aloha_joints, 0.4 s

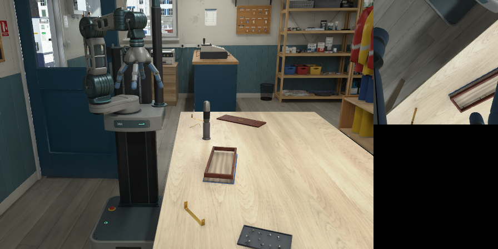R joints 37 -88 -8 100 -4 88 -35, 366 124 1131, 0 0 -100, 0 100 0, 160, tips 0 -93 158, 124 0 138, 0 93 158, -124 0 138. Torso joints 589. Base. Camera 1720 349 1374, -95 -2 -30, -1 100 -1
[0.651, -1.544, -0.145, 1.746, -0.065, 1.544, -0.610, 1.00, 0.000, -0.093, 0.158, 0.124, 0.000, 0.138, 0.000, 0.093, 0.158, -0.124, 0.000, 0.138, 0.589, 0.000, 0.000, 0.000]

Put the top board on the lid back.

[0.654, -1.537, -0.140, 1.743, -0.084, 1.544, -0.602, 1.00, 0.000, -0.093, 0.158, 0.124, 0.000, 0.138, 0.000, 0.093, 0.158, -0.124, 0.000, 0.138, 0.589, -0.073, 0.000, 0.000]
